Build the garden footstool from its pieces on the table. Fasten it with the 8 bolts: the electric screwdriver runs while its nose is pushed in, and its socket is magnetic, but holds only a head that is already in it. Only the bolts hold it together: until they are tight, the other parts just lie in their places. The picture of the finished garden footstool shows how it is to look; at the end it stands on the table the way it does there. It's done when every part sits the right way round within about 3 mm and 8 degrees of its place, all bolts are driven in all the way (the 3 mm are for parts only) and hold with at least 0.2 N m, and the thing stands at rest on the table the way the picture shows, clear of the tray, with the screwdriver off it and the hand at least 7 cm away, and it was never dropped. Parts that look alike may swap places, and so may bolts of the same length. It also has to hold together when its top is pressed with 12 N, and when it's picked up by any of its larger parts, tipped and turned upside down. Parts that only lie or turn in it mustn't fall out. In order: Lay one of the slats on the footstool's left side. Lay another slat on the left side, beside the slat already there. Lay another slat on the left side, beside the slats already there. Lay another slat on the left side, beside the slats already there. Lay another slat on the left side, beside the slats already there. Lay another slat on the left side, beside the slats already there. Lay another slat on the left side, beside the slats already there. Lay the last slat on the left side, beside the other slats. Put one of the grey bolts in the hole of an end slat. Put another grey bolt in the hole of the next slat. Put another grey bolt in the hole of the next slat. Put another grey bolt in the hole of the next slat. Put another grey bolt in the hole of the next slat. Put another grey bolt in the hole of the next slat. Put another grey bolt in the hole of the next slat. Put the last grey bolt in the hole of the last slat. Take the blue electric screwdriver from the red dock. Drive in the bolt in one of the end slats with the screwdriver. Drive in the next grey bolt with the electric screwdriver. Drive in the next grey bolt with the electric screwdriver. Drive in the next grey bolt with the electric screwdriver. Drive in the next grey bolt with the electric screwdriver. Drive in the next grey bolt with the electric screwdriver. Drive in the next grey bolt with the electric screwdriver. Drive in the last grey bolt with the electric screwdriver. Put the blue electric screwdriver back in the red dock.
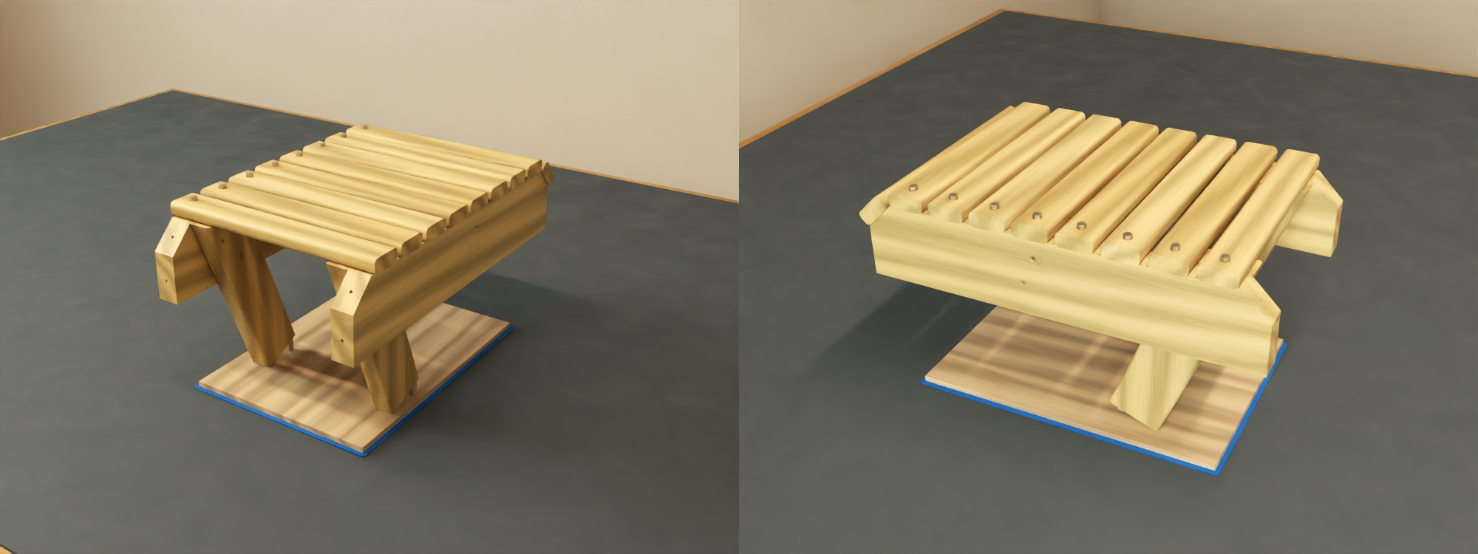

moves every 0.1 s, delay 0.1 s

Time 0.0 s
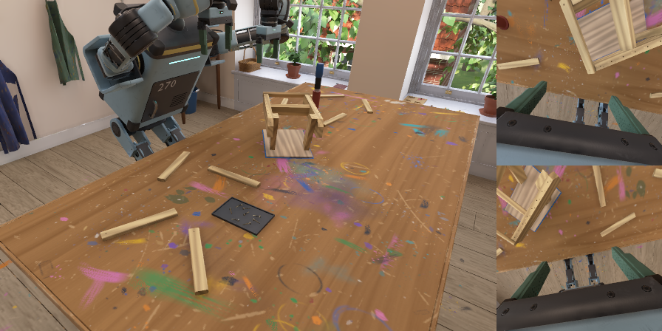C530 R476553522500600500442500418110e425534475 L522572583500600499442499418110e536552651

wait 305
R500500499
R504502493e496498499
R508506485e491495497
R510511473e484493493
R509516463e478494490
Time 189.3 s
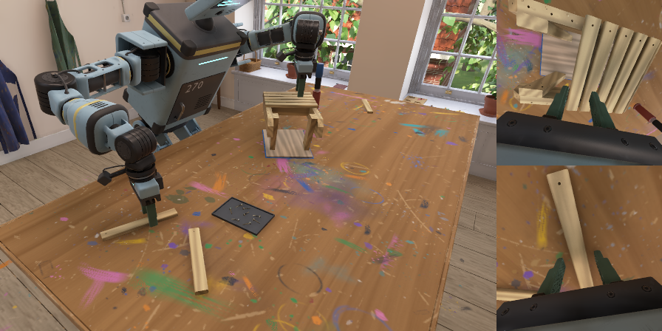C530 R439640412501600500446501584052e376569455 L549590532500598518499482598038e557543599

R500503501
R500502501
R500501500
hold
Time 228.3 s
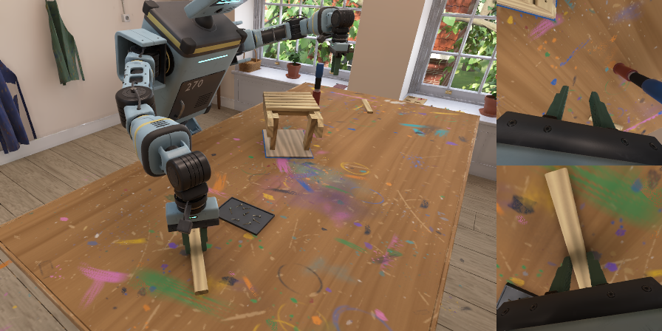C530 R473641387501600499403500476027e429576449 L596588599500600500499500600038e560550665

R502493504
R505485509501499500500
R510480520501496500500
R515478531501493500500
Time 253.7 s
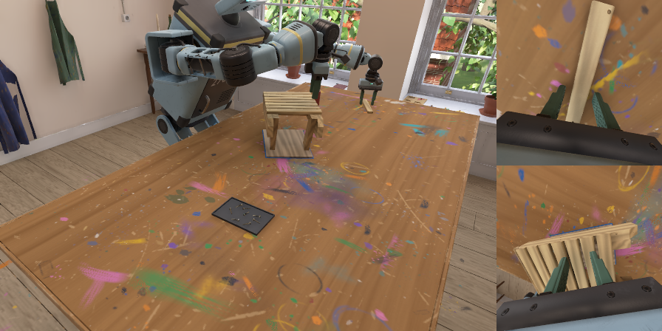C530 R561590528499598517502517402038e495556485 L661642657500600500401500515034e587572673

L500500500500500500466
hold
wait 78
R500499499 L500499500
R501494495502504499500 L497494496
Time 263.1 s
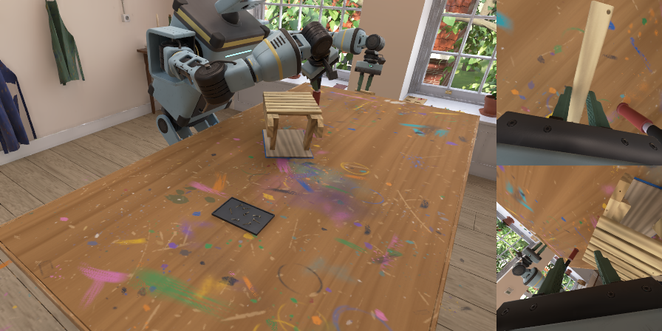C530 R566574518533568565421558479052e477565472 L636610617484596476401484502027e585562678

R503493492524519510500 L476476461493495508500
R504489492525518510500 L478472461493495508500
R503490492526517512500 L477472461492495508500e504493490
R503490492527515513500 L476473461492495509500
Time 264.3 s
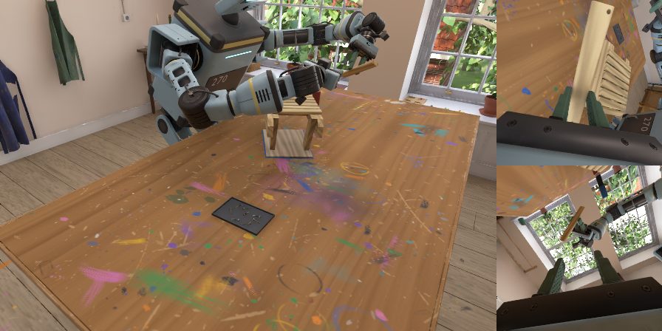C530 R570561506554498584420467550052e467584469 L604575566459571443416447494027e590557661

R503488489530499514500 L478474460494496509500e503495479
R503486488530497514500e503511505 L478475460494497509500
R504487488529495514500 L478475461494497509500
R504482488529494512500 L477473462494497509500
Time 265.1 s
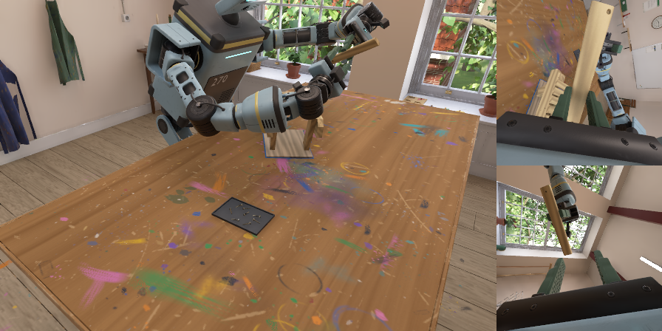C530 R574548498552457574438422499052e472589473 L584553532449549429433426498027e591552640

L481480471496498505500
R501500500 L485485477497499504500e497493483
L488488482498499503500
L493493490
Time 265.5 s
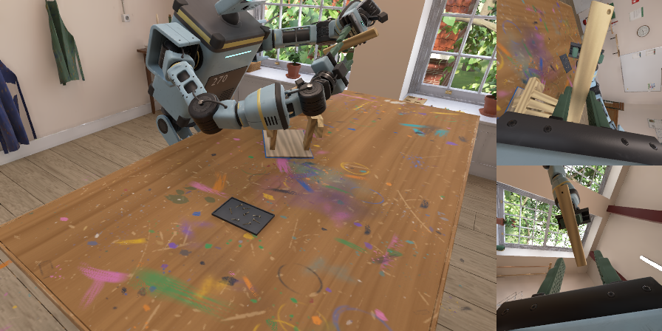C530 R575547498553457574438422499052e473588474 L577545521447542426438422500027e589550631

hold
hold
hold
hold
hold
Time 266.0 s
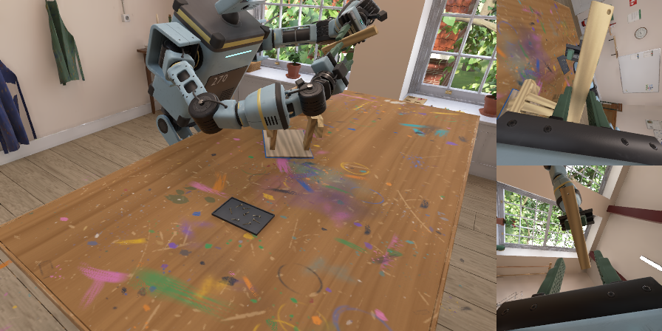C530 R575547498553458574438422500052e473588474 L577545520448542426438422499027e589550631

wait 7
R503497504
R507494510
R510492515
R511491516
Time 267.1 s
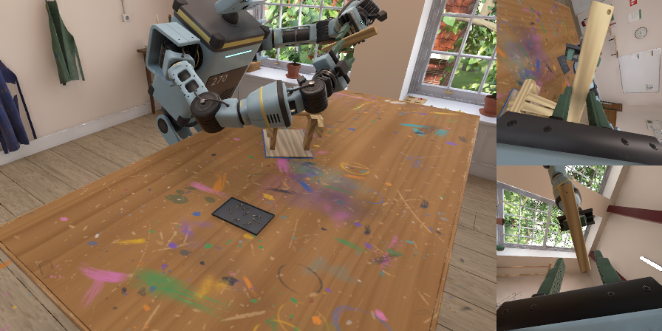C530 R578545502552458574438422499052e475588475 L577545520448542426438422499027e589550631

R511491516
R510491516
R509492513
R508493511
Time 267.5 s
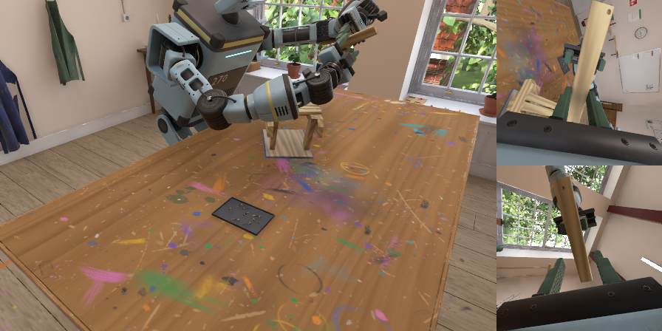C530 R582541508552458574438422499052e480586477 L577545520448542426438422499027e589550631

R507495508501500500500
R505496507
R503497506500500500500
R502498504
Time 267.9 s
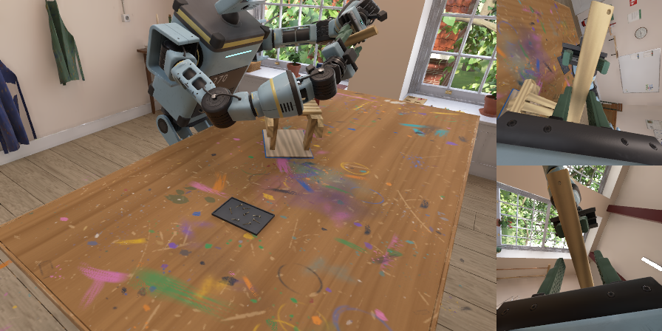C530 R584539512552457574438422499052e482585478 L577545520448542426438422499027e589550631

R502499502
R502499501
hold
hold
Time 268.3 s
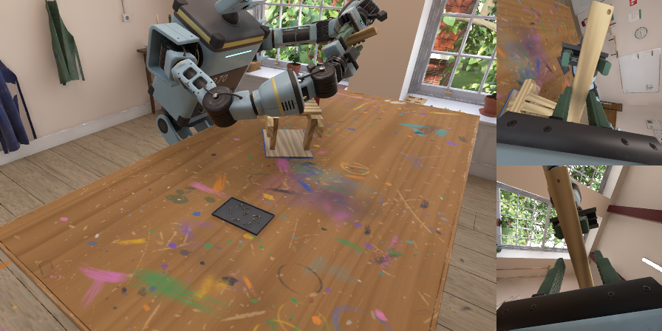C530 R585539512552457574438422499052e483585479 L577545520448542426438422499027e589550631

R500500500500500500460
R500500500500500500460
R500500500500500500460
R500500501500500500468
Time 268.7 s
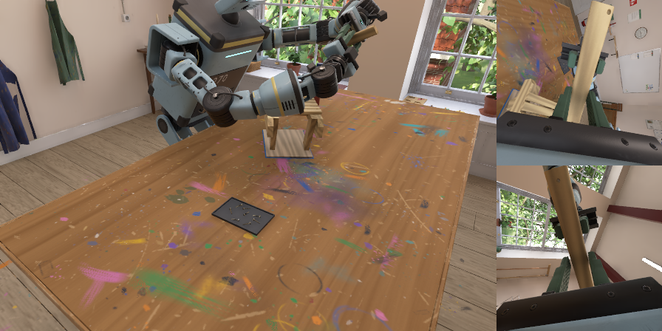C530 R585539512552457574438422499028e483585479 L577545520448542426438422499027e589550631

hold
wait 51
L500500499500500500525
hold
R500500500
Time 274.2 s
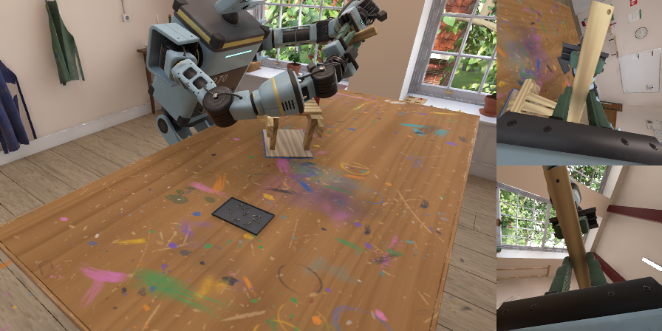C530 R585539513552457574438422499027e483585479 L577545520448542426438422499037e589549631

L500500500
R498502497 L501500503
R492507493 L505500511499501500500
R486516491496499503500 L511502521501501499500
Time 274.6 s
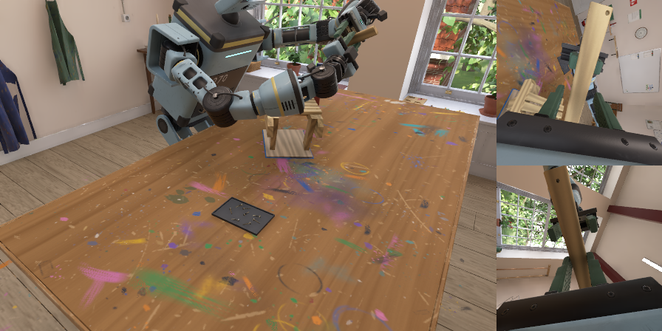C530 R584540512552457574438422499027e481586478 L577545521448542426438422500052e590550632

R481527493486497510500 L516507531505500497500
R478534497477495515500 L518511538510500493500e502491527
R478535499473494518500 L519516543514500490500
R480534501472494520500 L518519545517500488500
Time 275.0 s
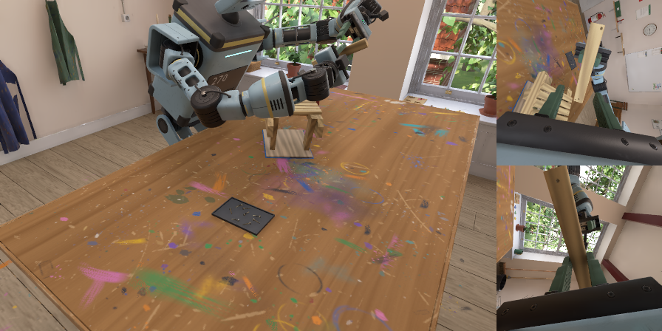C530 R576551509553484583450415516027e471576470 L584548535451553431432427492052e590547643

R482536501472495521500 L519525546519500487500
R482531501472495519500 L520520546519500486500e496485519
R481531501472496519500e498466496 L520521547521500486500
R480530501472496520500 L520520548521500485500
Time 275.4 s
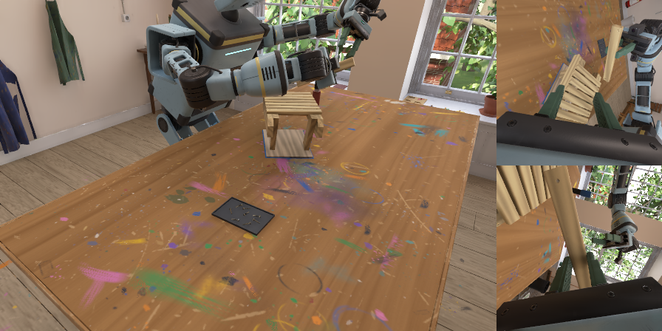C530 R568567510544535583474417549027e468562467 L593559556464578449420446474052e589542652

R480526499472496519500 L521518547521500485500
R480532499472496519500 L521521547521500486500
R480532497472496519500 L520521546520500486500e496494515
R479532496472497519500 L518520545518500487500
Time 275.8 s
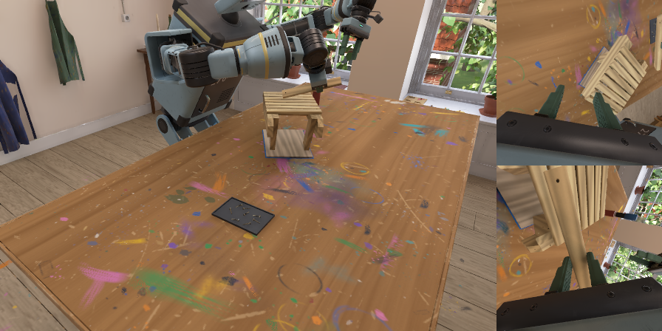C530 R559580510524576561491439579027e471549469 L601567576483596476411475461052e587539659

R479533497473497518500e513477512 L516516540515500490500
R482531498477497514500 L514513534512500492500
R487527499487498508500 L511511526508500494500
R493518500495500503500 L507507517505500496500
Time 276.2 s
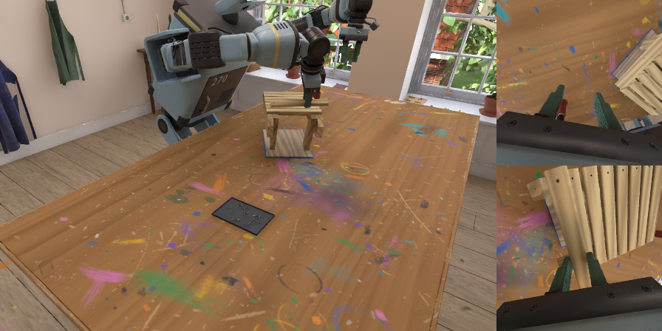C530 R551594508502596529498471596027e475543473 L608574593497600496409496458052e586540666

R497509499
R499502500
L500500500
hold
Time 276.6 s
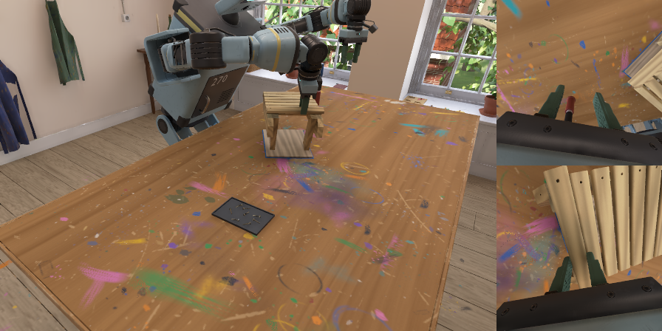C530 R549597508501596527499473596027e475543472 L609575596500600499409499458052e586541667

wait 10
R500501499
R501503498500499500500
R501504498
R500505499
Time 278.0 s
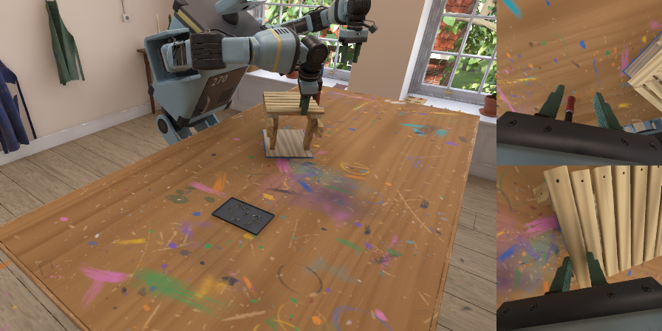C530 R550598508500596528498472596027e475544472 L609575596500600499409499458052e586541667

R500505500
R500505501
R500505501
R500504500
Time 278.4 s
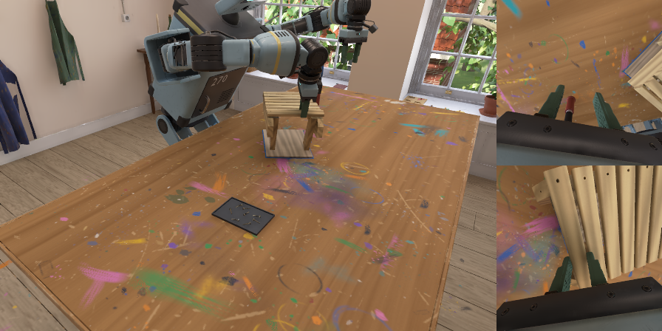C530 R550601508501596528498472596027e475545472 L609575596500600499409499458052e586541667

R500503499
R501503500
hold
R500500500
hold
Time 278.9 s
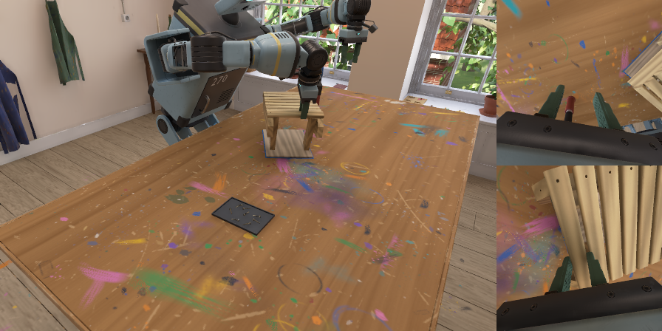C530 R550601508500596527498473596027e475545472 L609575596500600499409499458052e586541667

hold
hold
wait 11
R500500500500500500514
R500500500500501500511
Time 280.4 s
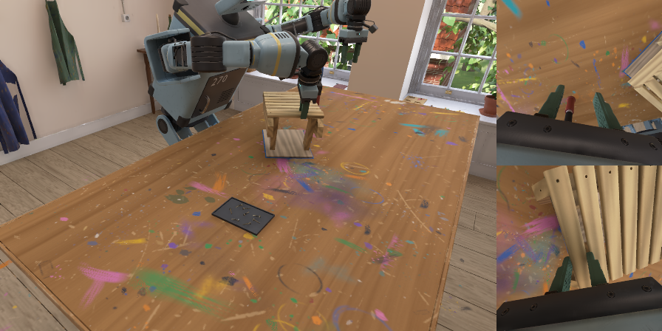C530 R550601508500596528498472596037e475545472 L609575596500600499409499458052e586541667

hold
hold
hold
R501498500
R501495499
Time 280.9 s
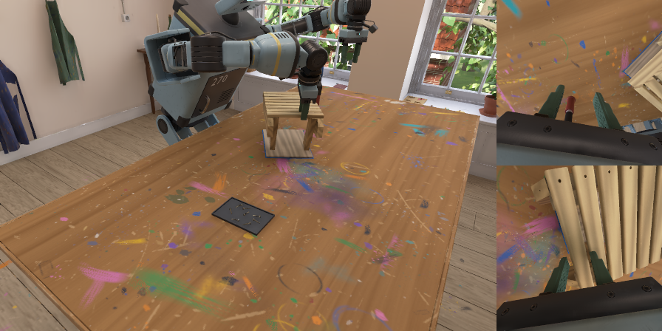C530 R550601508501596528499472596038e475545472 L609575596500600499409499458052e586541667

R500489499
R500483498
R499479497
R499477497
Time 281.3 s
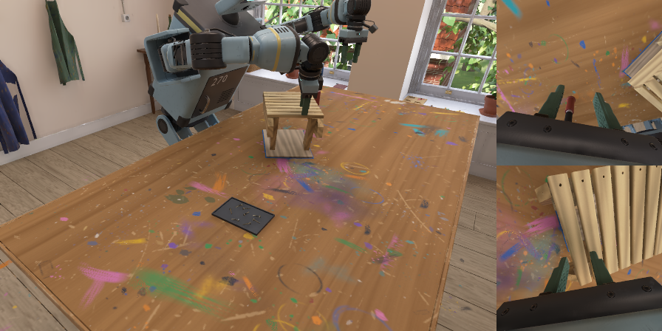C530 R550594507501596528498472596038e475543473 L609575596500600499409499458052e586541667

R499484498
R500494499
hold
hold
hold
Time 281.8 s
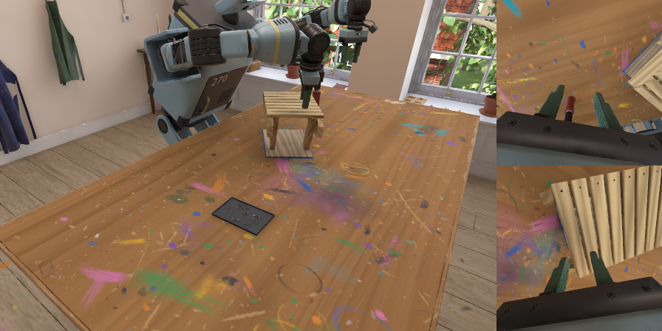C530 R550590506501596528498472596038e475541473 L609575596500600499409499458052e586541667

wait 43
R499500498
R496500491
R491502483500500500540
R487506474499502501540
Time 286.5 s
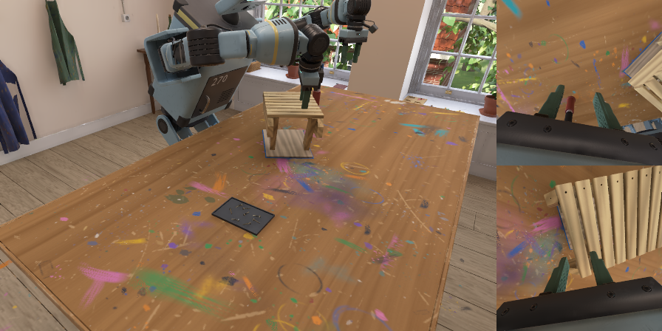C530 R548591502501596528498473596046e472542471 L609575596500600499409499458052e586541667

R483509466498505501540
R479512461497507501540e475503489
R476515459496507502535
R477514460496507502500
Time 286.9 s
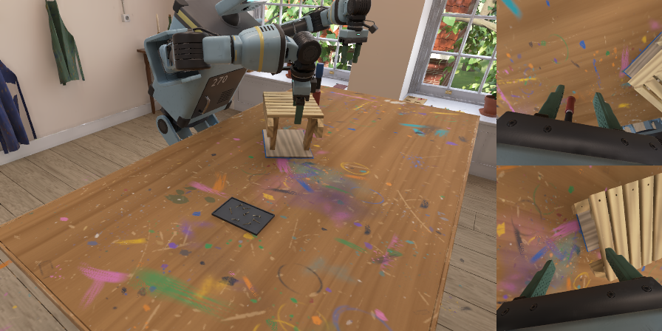C530 R539596486501597523508477597104e462544467 L609576596500600499409499458052e586542667

R478514460496508502500
R478516459496509502500
R477516459495509502500e478504494
R477516460495509502500
